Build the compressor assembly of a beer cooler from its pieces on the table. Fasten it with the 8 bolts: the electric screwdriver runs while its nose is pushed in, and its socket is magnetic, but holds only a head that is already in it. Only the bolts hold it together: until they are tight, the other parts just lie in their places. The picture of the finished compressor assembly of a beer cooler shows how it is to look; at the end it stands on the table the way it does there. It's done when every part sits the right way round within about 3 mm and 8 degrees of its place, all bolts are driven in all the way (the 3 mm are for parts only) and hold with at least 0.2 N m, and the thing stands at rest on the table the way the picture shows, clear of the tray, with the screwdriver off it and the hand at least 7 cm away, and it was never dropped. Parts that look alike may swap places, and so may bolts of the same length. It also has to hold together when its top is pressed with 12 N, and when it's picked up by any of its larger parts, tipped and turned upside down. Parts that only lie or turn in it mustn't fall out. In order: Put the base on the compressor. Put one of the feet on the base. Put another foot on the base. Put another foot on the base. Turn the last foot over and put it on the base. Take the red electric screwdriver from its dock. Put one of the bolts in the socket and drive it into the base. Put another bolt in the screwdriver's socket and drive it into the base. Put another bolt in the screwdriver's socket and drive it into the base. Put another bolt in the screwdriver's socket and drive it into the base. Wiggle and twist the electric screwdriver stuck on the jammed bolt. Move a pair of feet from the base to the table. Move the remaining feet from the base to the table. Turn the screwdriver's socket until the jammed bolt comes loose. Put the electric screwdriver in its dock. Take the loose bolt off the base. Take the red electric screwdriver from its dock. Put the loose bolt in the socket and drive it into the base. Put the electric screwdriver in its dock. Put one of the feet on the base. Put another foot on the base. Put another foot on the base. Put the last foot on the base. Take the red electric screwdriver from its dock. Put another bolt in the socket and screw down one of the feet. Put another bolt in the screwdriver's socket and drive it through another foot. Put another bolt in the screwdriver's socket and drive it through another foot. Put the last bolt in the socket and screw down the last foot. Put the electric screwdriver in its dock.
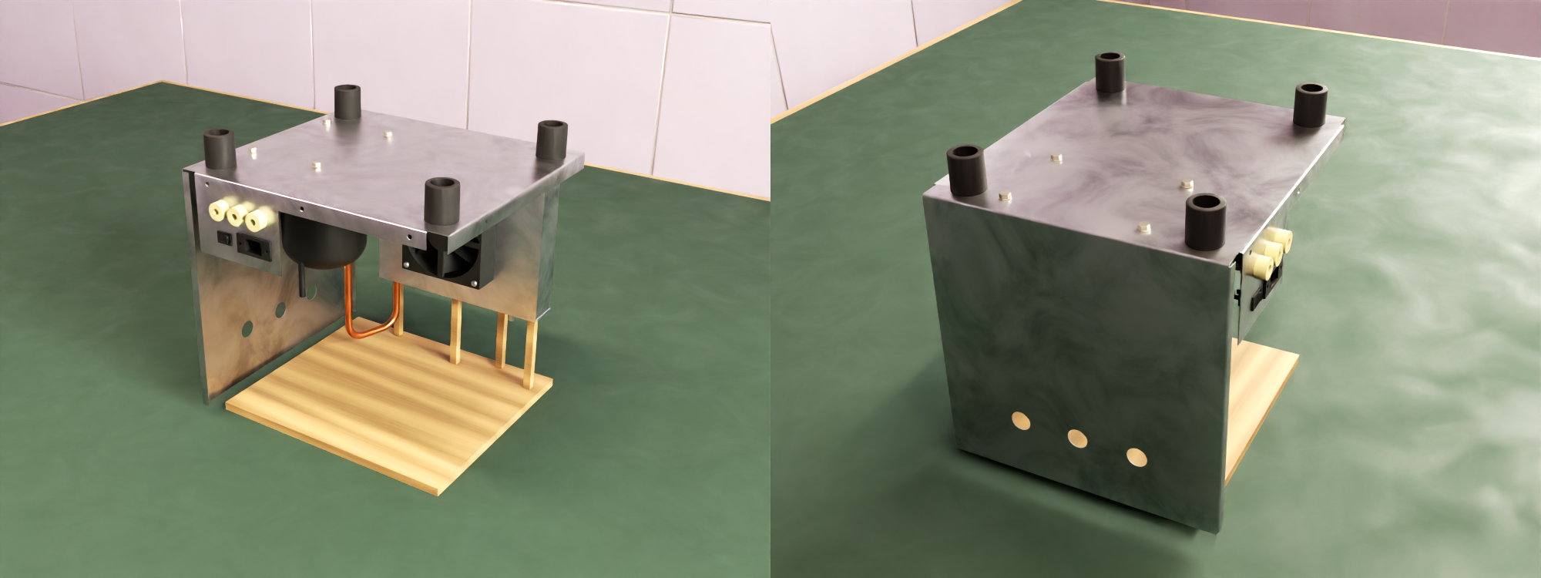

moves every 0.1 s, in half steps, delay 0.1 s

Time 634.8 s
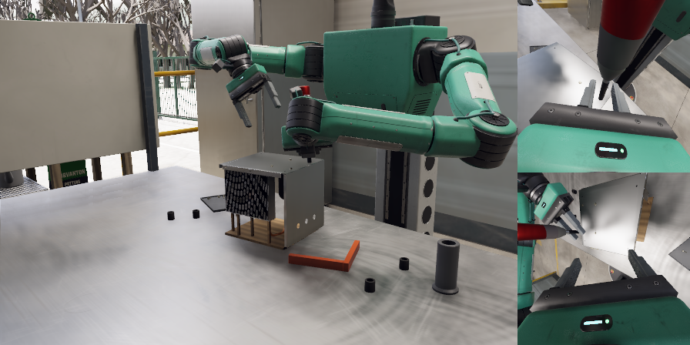C514 R503541560538581456422554532090e454497673 L531559534514548587599492489030e616545485

hold
hold
hold
hold
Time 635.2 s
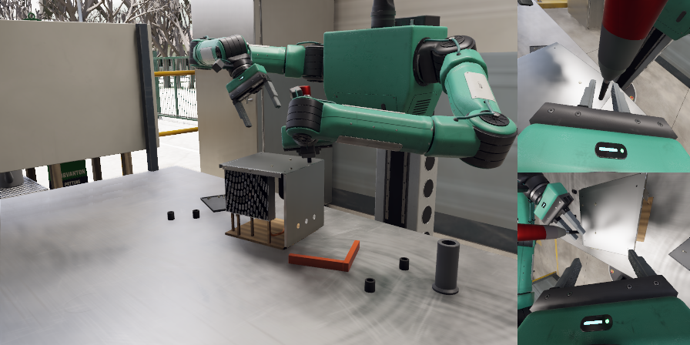C514 R503541560538581456422554532090e454497673 L531559534514548587599492489030e616545485

hold
hold
hold
hold
